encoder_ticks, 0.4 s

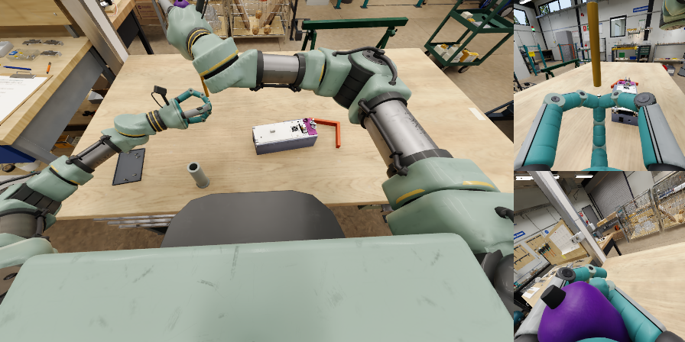R joints 86 7 -82 104 23 -79 -104, 611 167 389, 86 50 2, 25 -40 -88, 12, tips 0 3 135, -14 -8 58, 19 -12 86. L joints 43 53 -55 101 -33 30 -163, 551 122 192, 41 -91 2, -82 -36 45, 0, tips 0 7 132, 6 -4 132, -7 -4 133. Torso joints 303. Base. Camera 92 -1 560, 49 -3 -87, -5 -100 0
3030,2126,1115,3234,2306,1149,866,12,0,3,135,-14,-8,58,19,-12,86,2539,2647,1425,3194,1678,2395,191,0,0,7,132,6,-4,132,-7,-4,133,303,0,0,2048

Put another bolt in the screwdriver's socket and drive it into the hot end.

3017,2125,1109,3239,2297,1144,869,0,0,6,134,15,13,21,-23,2,21,2539,2647,1425,3195,1678,2394,191,0,0,3,130,3,-2,131,-2,-1,129,303,0,0,2048
